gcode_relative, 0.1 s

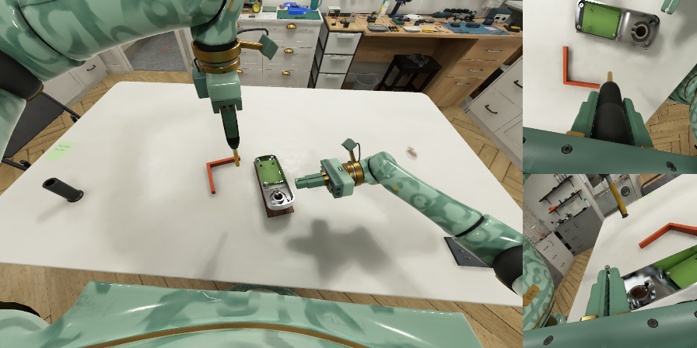R 416 -83 902, -18 97 -17, 95 12 -30, 3. L 451 92 1061, 0 1 -100, -96 -29 0, 30. Base. Camera 159 5 1309, 57 4 -82, 7 -100 0

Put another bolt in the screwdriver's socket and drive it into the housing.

T1 G91 G1 X5.3 Y22.9 Z-0.1 A0.4 B-2.9 C0.7 S5.3
T2 G91 G1 X0.0 Y0.0 Z0.0 A0.0 B0.0 C0.0 S14.7
